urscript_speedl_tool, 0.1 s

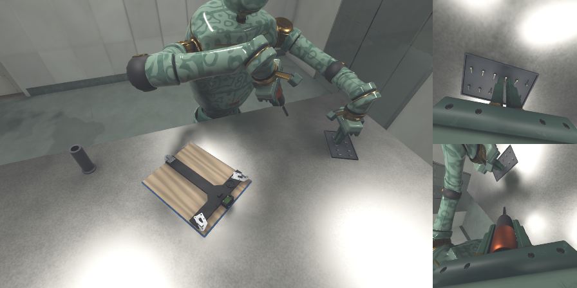R 196 409 586, 47 81 36, -27 52 -81, 36. L 487 625 605, 0 100 0, 7 0 100, 7. Base. Camera 643, 0 73 68, 100 0 0

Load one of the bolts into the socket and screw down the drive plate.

speedl(in_tool([0.000, 0.000, 0.000, 0.00, 0.00, 0.00]), a=5) # right
rq_move(196) # right
speedl(in_tool([0.000, 0.000, 0.000, 0.00, 0.00, 0.00]), a=5) # left
rq_move(235) # left
set_base([0.000, 0.000, 0.00])
